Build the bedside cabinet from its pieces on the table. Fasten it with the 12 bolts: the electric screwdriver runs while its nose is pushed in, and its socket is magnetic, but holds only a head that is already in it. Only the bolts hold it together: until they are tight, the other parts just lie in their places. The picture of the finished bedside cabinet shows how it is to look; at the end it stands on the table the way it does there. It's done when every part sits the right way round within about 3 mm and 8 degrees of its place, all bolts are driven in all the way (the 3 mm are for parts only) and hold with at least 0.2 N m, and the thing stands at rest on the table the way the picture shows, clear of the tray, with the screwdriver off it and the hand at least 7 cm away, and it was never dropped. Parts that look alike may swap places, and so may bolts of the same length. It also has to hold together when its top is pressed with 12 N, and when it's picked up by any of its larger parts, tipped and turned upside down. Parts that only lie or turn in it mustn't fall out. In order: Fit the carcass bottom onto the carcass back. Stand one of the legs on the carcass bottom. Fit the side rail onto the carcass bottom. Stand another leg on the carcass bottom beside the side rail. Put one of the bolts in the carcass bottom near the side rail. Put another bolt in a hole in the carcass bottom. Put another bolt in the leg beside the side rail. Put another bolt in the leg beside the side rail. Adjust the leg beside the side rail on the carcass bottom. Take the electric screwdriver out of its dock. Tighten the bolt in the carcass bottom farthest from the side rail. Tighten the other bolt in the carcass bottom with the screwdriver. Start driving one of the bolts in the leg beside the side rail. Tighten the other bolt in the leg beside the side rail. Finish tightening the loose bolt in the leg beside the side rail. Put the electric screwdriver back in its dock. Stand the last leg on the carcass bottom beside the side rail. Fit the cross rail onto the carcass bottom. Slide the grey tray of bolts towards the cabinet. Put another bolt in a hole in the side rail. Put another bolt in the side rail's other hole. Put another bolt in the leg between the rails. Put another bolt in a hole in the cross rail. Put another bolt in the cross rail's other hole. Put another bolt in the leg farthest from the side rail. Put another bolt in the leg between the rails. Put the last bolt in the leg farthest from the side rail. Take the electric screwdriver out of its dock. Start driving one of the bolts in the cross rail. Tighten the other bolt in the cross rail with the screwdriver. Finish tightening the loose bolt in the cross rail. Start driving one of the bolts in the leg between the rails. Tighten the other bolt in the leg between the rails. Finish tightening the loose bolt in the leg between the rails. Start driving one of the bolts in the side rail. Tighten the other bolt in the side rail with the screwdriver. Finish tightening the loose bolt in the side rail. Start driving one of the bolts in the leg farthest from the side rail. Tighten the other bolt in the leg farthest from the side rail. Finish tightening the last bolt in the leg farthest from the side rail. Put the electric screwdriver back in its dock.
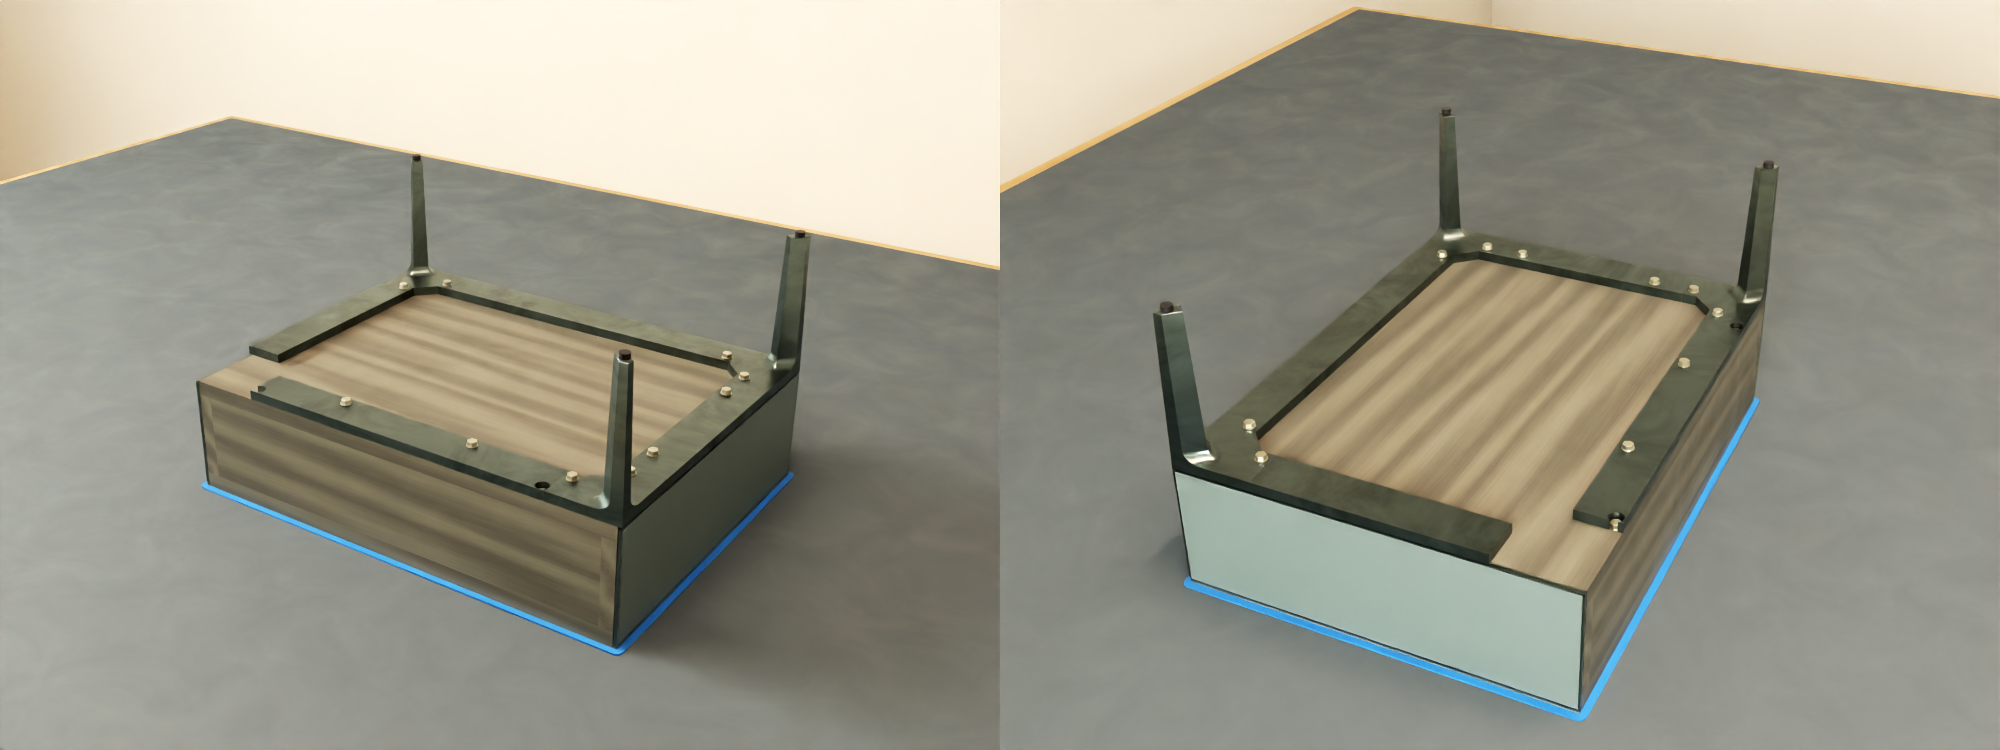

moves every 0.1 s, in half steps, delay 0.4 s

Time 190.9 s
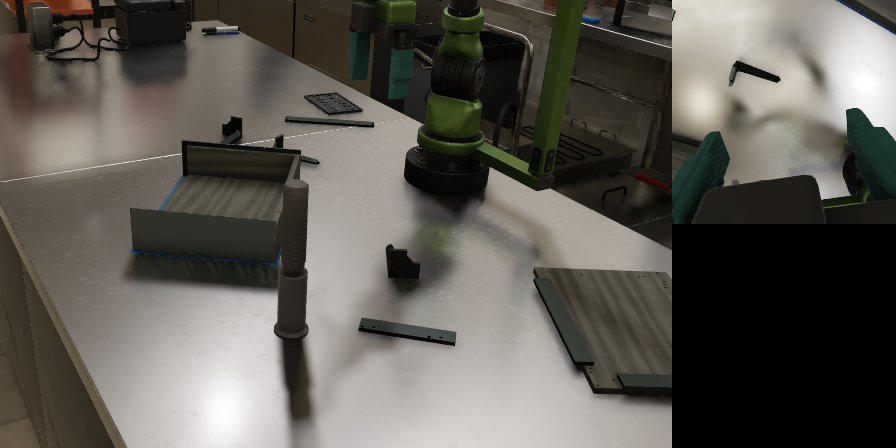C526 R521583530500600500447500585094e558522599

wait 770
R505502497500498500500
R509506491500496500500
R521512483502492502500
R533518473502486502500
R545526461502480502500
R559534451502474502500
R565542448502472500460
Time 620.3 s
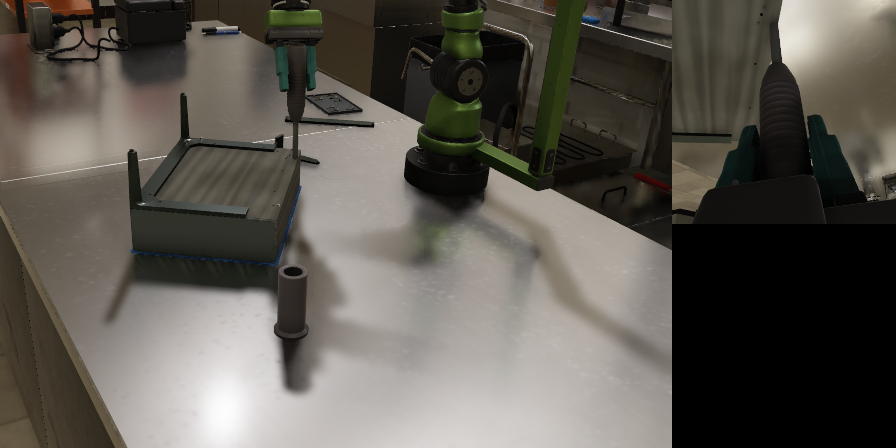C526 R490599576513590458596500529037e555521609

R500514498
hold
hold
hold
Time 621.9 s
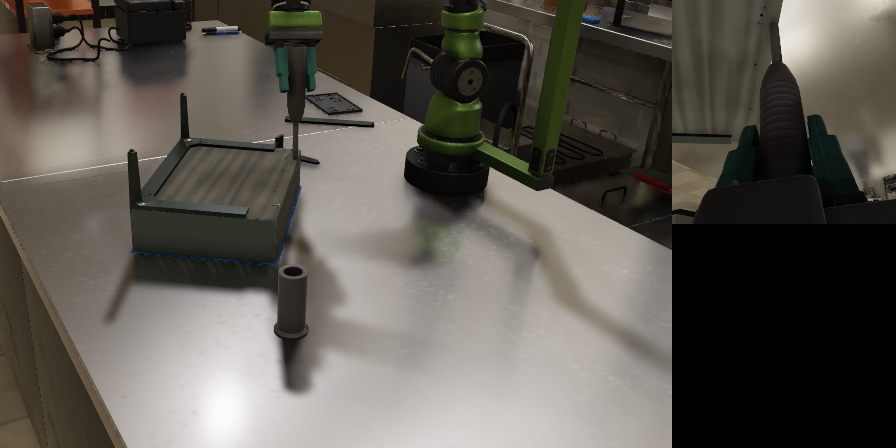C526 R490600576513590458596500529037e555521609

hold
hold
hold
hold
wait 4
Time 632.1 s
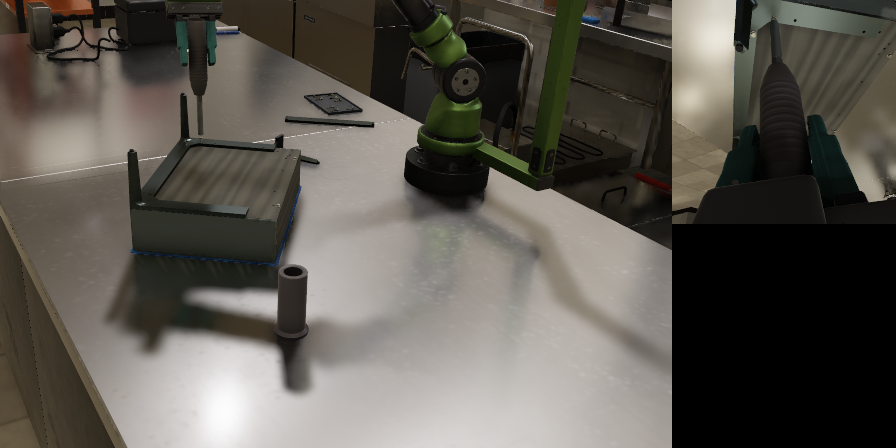C526 R445594587513590458596500529037e515539605

hold
R500512500
hold
R500514498
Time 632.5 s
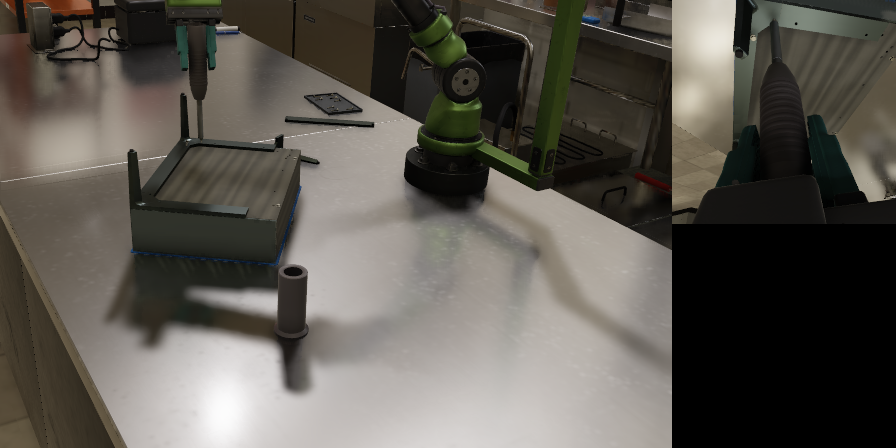C526 R445596587513590458596500529037e515539605

hold
R498516502
hold
hold
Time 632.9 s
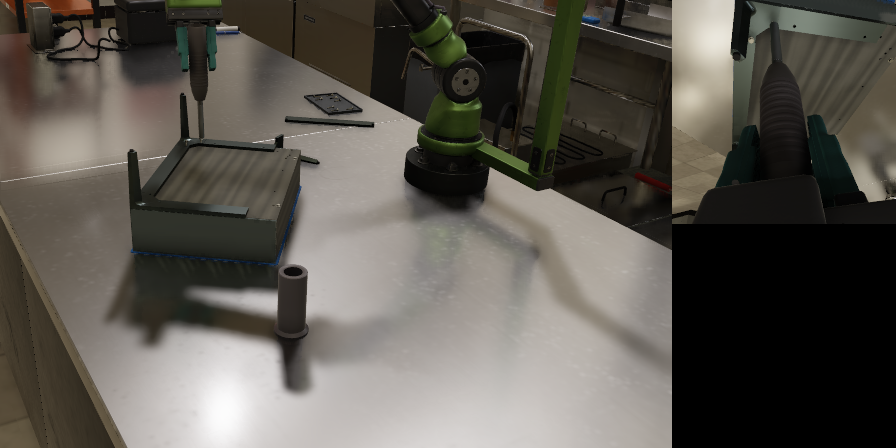C526 R445596587513590458596499529037e515539605

hold
R500510500
hold
hold
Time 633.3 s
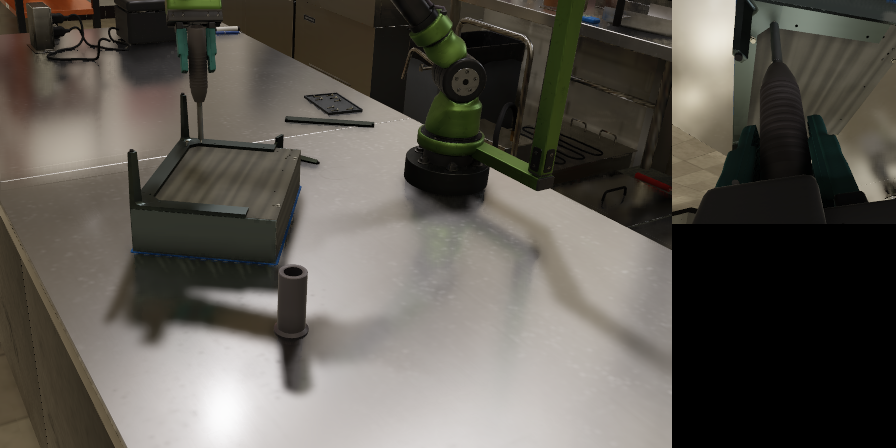C526 R445597587513590458596500529037e515539605

hold
hold
R502504500
R502496500
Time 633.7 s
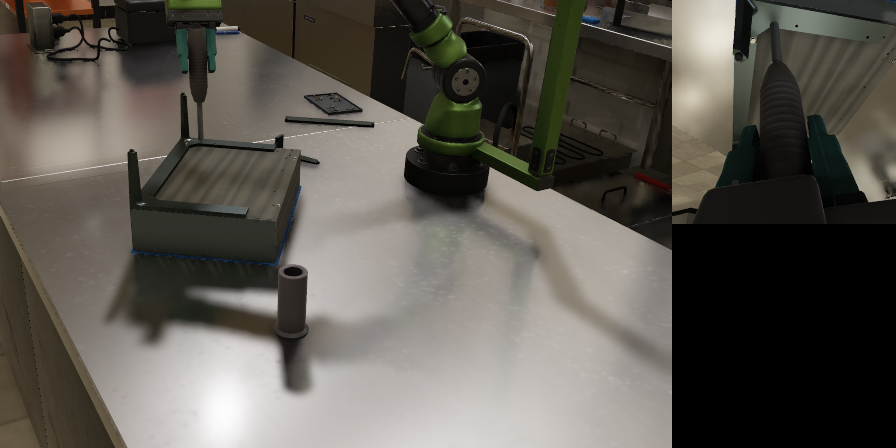C526 R445597587513590458596500529037e515539605

R500486500
R498480500
R494470497
R489476492
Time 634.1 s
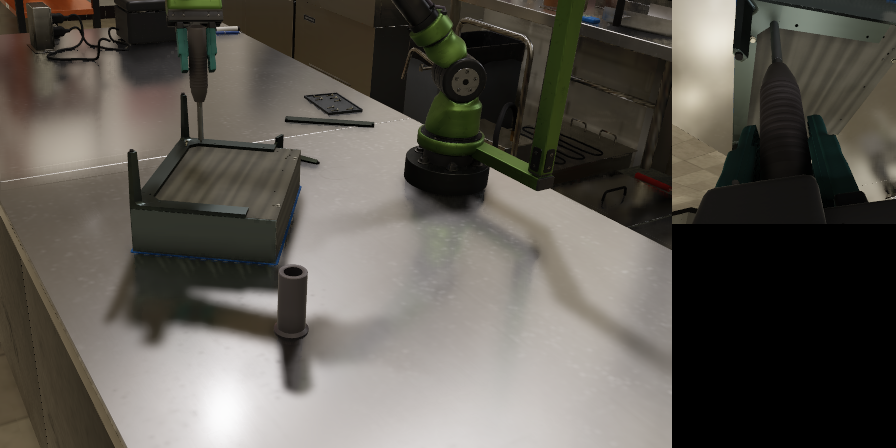C526 R445596587512590458596500529037e515539605

R479490482
R471500477
R477502478
R484502485
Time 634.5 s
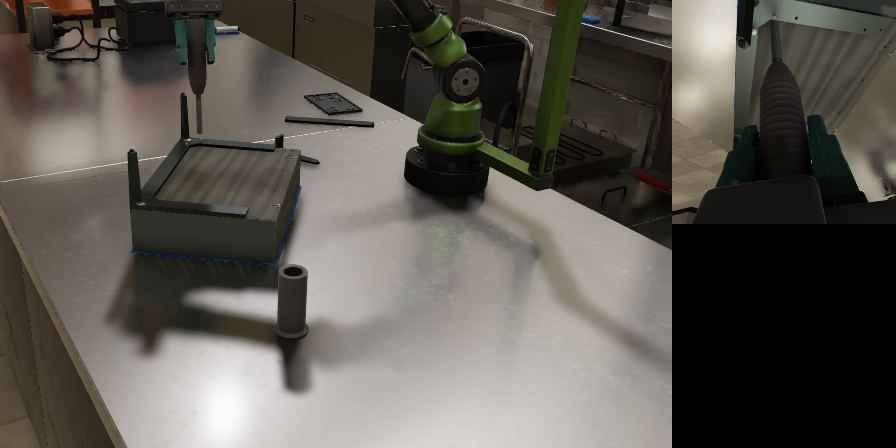C526 R444592587512590458596500529037e515539605

hold
hold
hold
hold
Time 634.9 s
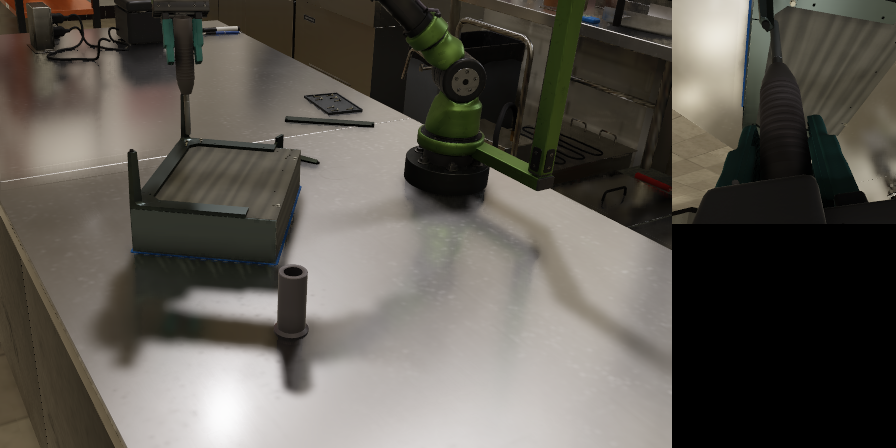C526 R440592582513590458596500529037e510544604

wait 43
R500502500
R500508502
R500512502
R500512502
R500512500
